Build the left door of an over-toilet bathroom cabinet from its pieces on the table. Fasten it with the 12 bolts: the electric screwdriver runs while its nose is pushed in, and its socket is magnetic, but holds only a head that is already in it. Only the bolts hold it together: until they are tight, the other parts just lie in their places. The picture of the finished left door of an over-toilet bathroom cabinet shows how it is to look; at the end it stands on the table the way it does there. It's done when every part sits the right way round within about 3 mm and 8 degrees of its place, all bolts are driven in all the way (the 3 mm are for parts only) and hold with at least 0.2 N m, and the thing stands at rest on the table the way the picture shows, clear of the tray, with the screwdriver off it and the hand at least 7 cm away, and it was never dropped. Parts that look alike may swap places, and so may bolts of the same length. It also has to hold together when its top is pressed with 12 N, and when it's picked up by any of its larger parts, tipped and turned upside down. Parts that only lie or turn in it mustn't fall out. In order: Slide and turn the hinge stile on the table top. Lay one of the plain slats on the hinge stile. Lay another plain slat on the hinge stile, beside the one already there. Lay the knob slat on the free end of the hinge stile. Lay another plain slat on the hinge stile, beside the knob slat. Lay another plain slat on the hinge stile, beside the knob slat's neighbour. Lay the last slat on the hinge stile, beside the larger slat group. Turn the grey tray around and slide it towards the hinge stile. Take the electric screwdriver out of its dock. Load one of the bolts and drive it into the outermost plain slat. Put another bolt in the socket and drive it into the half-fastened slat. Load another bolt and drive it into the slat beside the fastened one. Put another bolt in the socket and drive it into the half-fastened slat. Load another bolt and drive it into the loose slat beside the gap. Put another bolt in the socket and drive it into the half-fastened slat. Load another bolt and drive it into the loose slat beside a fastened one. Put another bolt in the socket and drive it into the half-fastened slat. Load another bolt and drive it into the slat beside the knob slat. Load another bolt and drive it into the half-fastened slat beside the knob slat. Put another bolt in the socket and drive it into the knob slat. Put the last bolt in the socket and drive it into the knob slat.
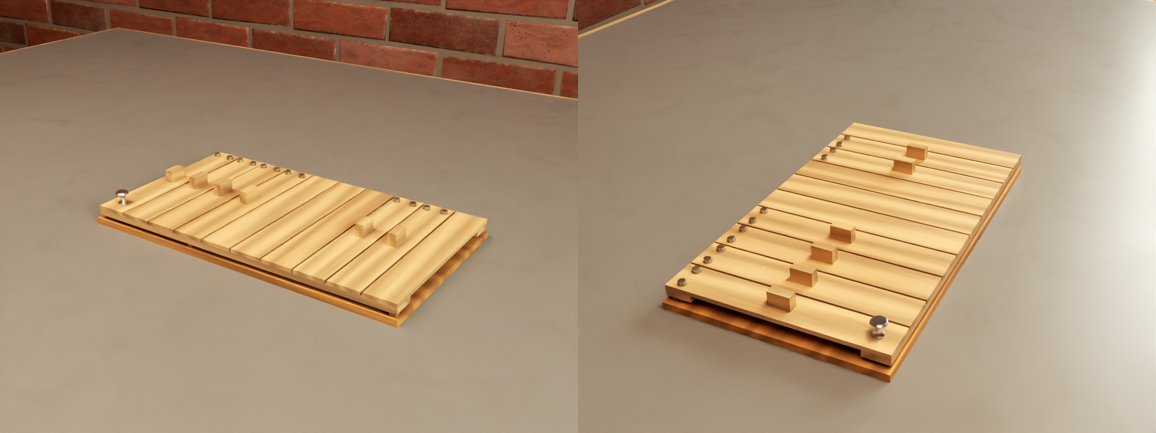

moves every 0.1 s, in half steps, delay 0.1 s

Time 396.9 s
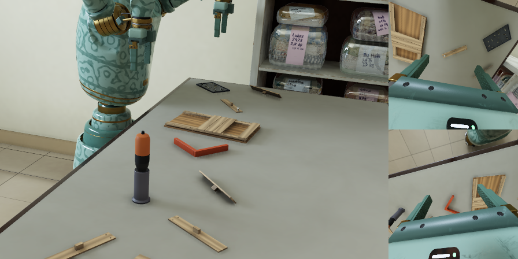C520 R465600674501600499527501596110e402516694 L535587771498600499527501596110e529535843

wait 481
L498500499
L493500496498498503500
L488502490493496507500
R499498502 L481504485488494511500e504506505
L475504479486492515500
L468500472484490521500e508512505
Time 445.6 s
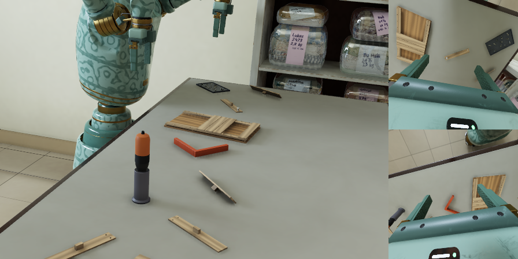C520 R465600674501600499527501596110e402516694 L532588768493600495524507597110e530537843

Re501496496 L460498467481486526500e510514507
L451494461478482531500e511518509
Re499506504 L449492457475478539500e514528512
L445478452473474545500e513526513
L440468449473470552500e516532513
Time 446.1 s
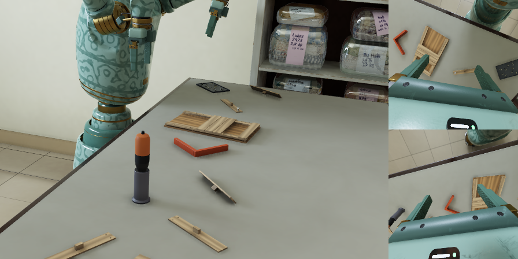C520 R465600675501600499527501596110e402516694 L520586757467590472502530595110e533543845

L442450446473466559500e515532514
L447436446475460567500e515536517
L457424448479456577500e516540520
L472408451482454586500e516542520
Re500500500 L490398457485454596500e515546521
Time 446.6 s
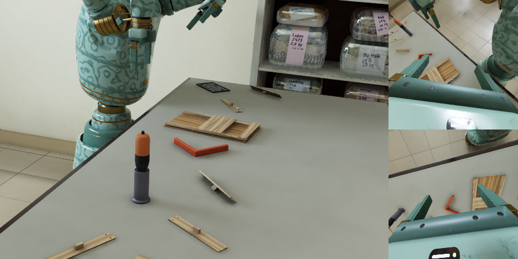C520 R465600674501600499527501596110e402516694 L507572744442557442455536582110e536549848

L514392464490452603500
L541392470494452611500e511550524
L566402479500456621500
L594416487502458628500e509552523
L615442496506460633500
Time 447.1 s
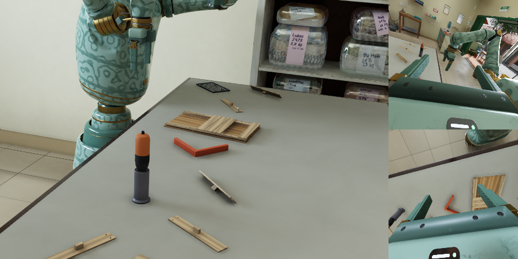C520 R465600675501600499527501596110e402515694 L513544734448496415419471551110e539561853

L630470506510464638500
L636502515512468642500
L636538522514470643500
L627574528515472641500
L607604534515474641500e495556526
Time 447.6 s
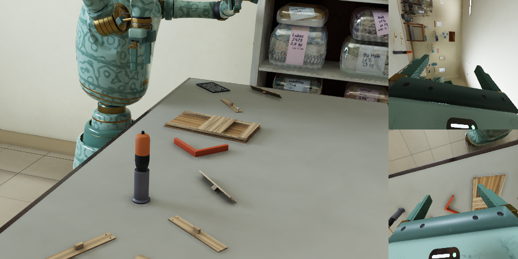C520 R465600674501600499527501596110e402516694 L552542736509478403510403523110e540576861

L581626541516476640500e494556524
L554644552521476636500e491554528
L540654571526470625500e487548539
L534656598529464610500e482542550
L526652622533458593500e478536562
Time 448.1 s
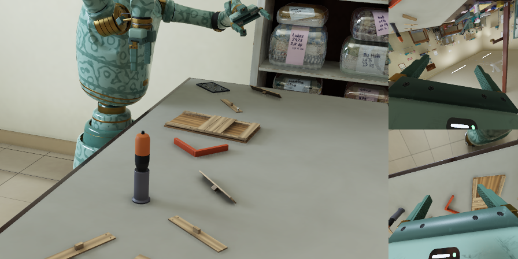C520 R465600674501600499527501596110e402516694 L569575748533522408590462523110e538587868

L512646635535456582500e475532565
L497634639537456575500e472526561
L480620640537458567500e472522558
L470604638537460560500e471518555
L465590635535462552500e472514551
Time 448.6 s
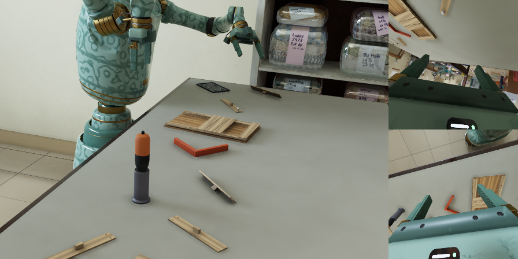C520 R465600675501600499527501596110e402516694 L570612784528571436581519556110e531596885

L461574630536464543500e471508548
L458560623535468537500e473506542
L461548615534472532500e473504537
L463538605533474526500e476502532
L465528594529478521500e479498529
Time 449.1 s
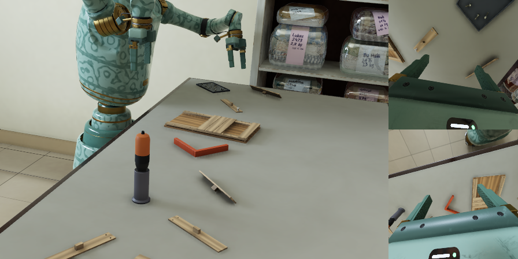C520 R465600675501600499527501596110e402516694 L559633821510595471547521586110e521599900

L470522583527482517500e481498526
L474516573525484514500e481498521
L478510562521486509500e484496518
L482508550517490506500e487496516
L487506539513492506500
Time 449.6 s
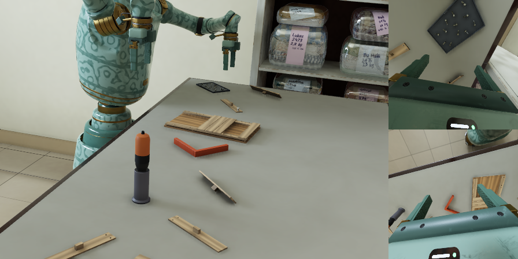C520 R465600675501600499527501596110e402516694 L552637839501600491532508595110e517599905

L491502528509494504500e496498507
L495500518506496502500
hold
L499500502502500501500
hold
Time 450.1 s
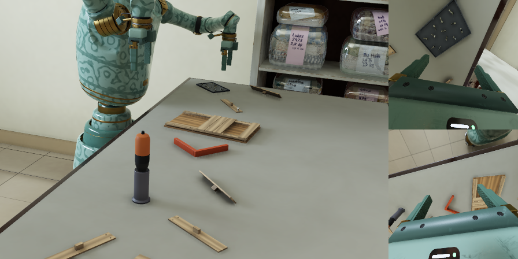C520 R465600675501600499527501596110e402516694 L550638846498600499527502596110e515598908

hold
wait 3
R503502502500498500500
R512508503500492500500e502518475
R523518508500484500500e505536456
R535526513500478500500e514544445
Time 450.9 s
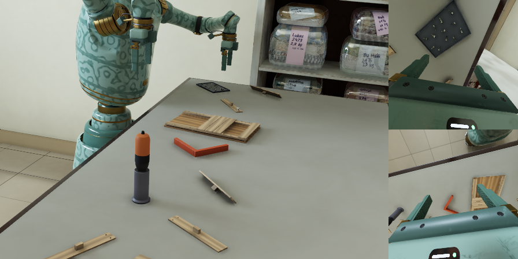C520 R466601675500600499525501597110e402517692 L550638846498600499527501596110e516598907

R544532517500472500500
R556536520500466500500e548542445
R563540520501464498500
R566540519501464498500
R564538523499462497500
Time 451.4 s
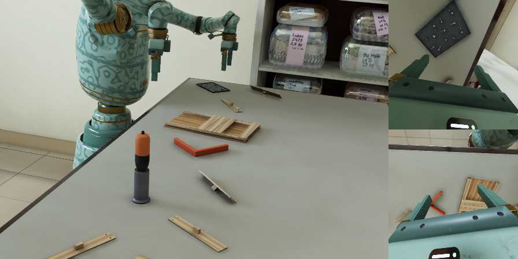C520 R481611680500600500495501600110e416530675 L550638846498600499527501596110e516598907

R563540524499462497500
R562540526501462498500
R562540526501462498500
R561540523499462497500
R563542520499462497500
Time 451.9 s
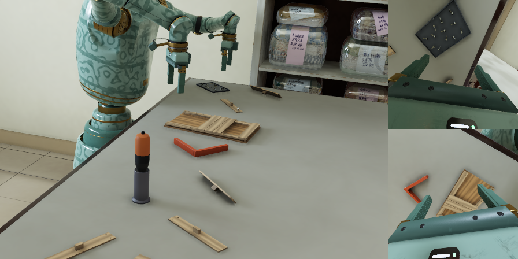C520 R498622686500600500460501592110e436536671 L550638846498600499527501596110e516598907

R567542522501462498500
R568542523501462498500
R567540525499462497500
R567538525499460497500
R566536527501460498500
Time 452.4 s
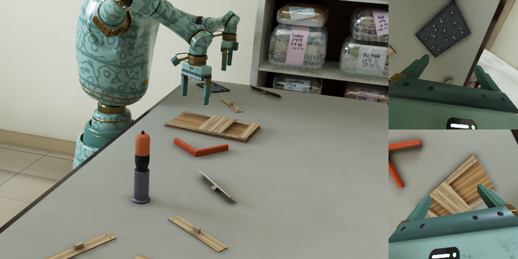C520 R516633691501600500431501573110e458542674 L550638846498600499527501596110e516598907

R565538525501462498500
R562538526499464497500
R556534524499468497500
R545528522501474498500
R532522516501480498500
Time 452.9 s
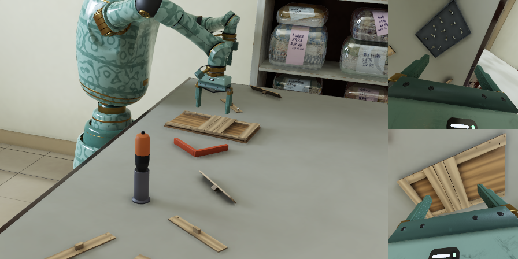C520 R530642697501600500413501549110e472549679 L550638846498600499527501596110e516598907

R520514510499486497500
R508506505499492497500
hold
hold
hold
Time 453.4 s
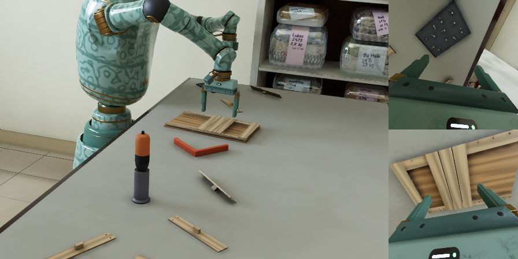C520 R535646699502600500408501539110e477552681 L550638846498600499527501596110e516598907

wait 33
R500500500
R498510499
R496524499
R496536499
R496540499502502501500
R496538499
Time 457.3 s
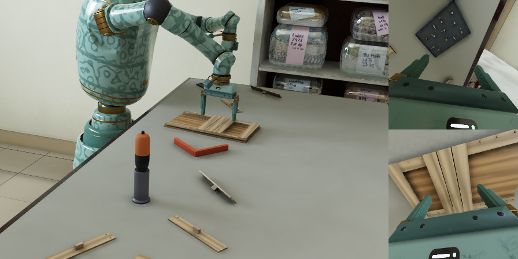C520 R535650699502600500408501539110e478555681 L550638846498600499527501596110e516598907

R497530498
R497518498
R498506499
R498502499
R498500499498500499460
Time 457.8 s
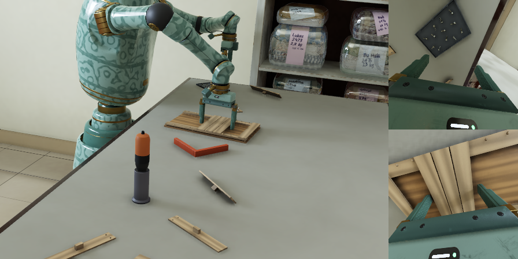C520 R534657699501600501408501540110e479559681 L550638846498600499527501596110e516598907

R500498500500500500460
R499498502500500500460
R499498502500500500490
R499498502500500500490
R500498500500500500490
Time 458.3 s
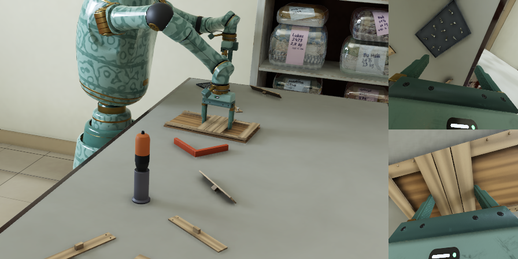C520 R534658699501600501408501540091e479559681 L550638846498600499527501596110e516598907

hold
hold
hold
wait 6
R497498501
R496496502500504500500
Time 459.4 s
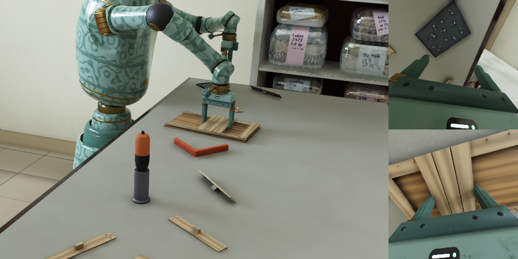C520 R534658699501600501408501540091e479559681 L550638846498600499527501596110e516598907

R493494503500510500500
R491494503500518500500
R488496504500524500500
R487496506500530500500
R484496506500534500500e492496495
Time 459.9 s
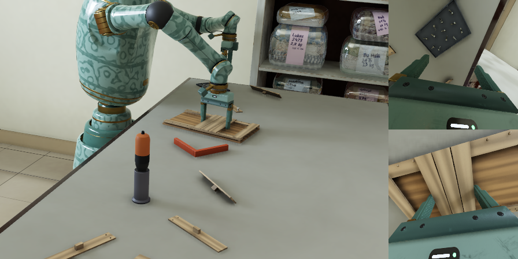C520 R533657699501600500414501551091e479557681 L550638846498600499527501596110e516598907

R482496505500536500500e487504487
R482496505502536501500
R482496505502536501500
R483494508500536500500
R480496509500536500500e492498495
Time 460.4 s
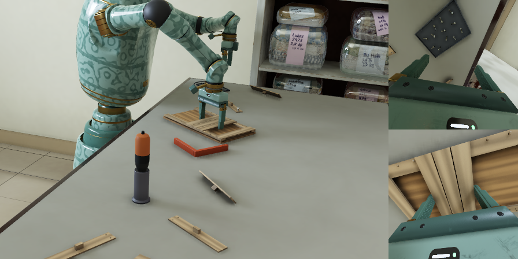C520 R528657701501600500439501579091e477554680 L550638846498600499527501596110e516598908

R481498507500536500500
R480498506500538500500e492496495
R480498506502538501500
R481496507502536501500e489500491
R482494505500536500500e488502490 Le497500498
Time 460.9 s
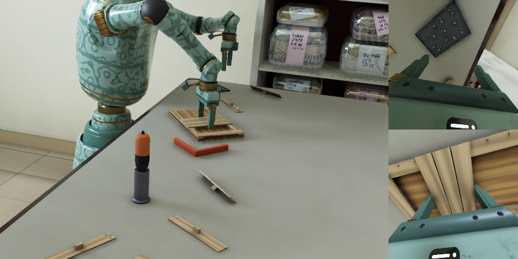C520 R523657703501600500470500596091e474554679 L550638846498600499527501596110e516599908

R482496505500536500500
R484494506500536500500
R480502509500538500500e498496499
R484500506500536500500e488504490
R482500505502532501500
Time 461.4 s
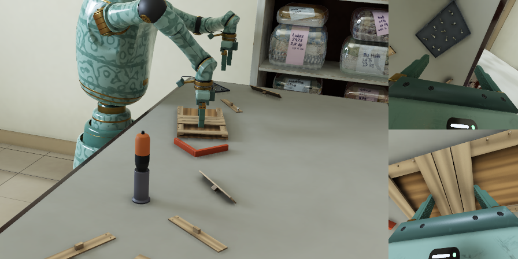C520 R519657704501600499502501600091e473552678 L550638846498600499527501596110e516599907

R485494505500528500500
R488496504500522500500e496496499
R493498503500516500500
R494500501500510500500
hold
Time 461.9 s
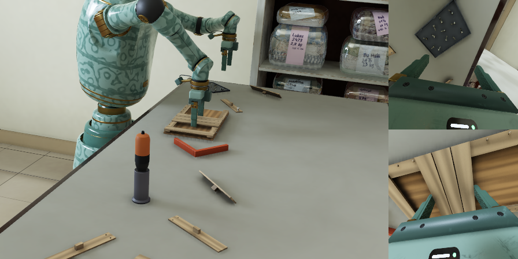C520 R516657705501600499526500597091e471552677 L550638846498600499527501596110e516599908

R499496502
hold
hold
hold
R498502499501502498500
